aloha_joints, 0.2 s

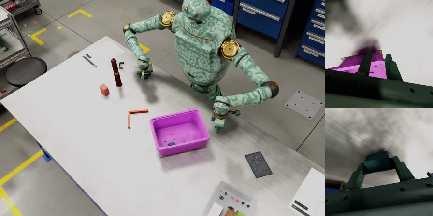R joints 62 60 -81 129 110 -127 -119, 310 -297 38, -20 -27 -94, 80 -60 0, 62. L joints 57 76 -43 109 124 -121 10, 431 429 173, 0 0 -100, 87 50 0, 29. Torso joints 276. Base. Camera 1294 934 1521, -43 -48 -76, -69 72 -6
[0.992, 1.330, -0.743, 1.906, 2.164, -2.108, 0.173, 0.26, 1.081, 1.048, -1.420, 2.244, 1.925, -2.211, -2.071, 0.57, 0.276, 0.000, 0.000, 0.000]

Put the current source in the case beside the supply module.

[0.992, 1.330, -0.743, 1.907, 2.164, -2.107, 0.173, 0.26, 1.144, 1.066, -1.428, 2.282, 2.013, -2.252, -2.027, 0.47, 0.276, 0.000, 0.000, 0.000]
